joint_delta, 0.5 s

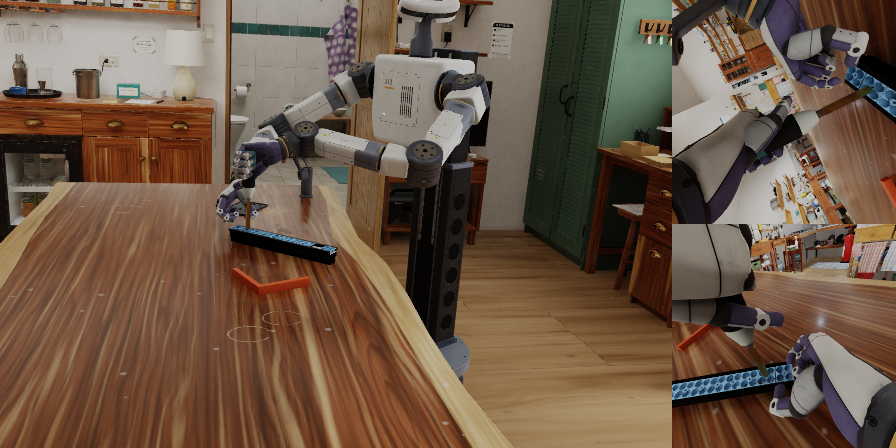R joints 55 25 -71 70 56 -27 63, 693 -11 53, 4 71 -70, 100 -6 0, 21, tips 17 21 106, 17 72 107, 6 43 74, -10 40 66, -22 39 59. L joints 59 19 -66 86 2 -54 -18, 738 46 188, 82 43 -37, -44 90 8, 0, tips 65 -96 78, 21 -37 86, 5 -33 76, -11 -30 68, -27 -31 64. Torso joints 665. Base. Camera 1687 1488 574, -64 -72 -28, -76 65 5

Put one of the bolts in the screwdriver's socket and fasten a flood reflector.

R500500500500500500500499t500500500i500501500m500500500r500500500l500500500 L498504501502499504500500t500501502i501500496m500497494r500498495l500499498 B500500500
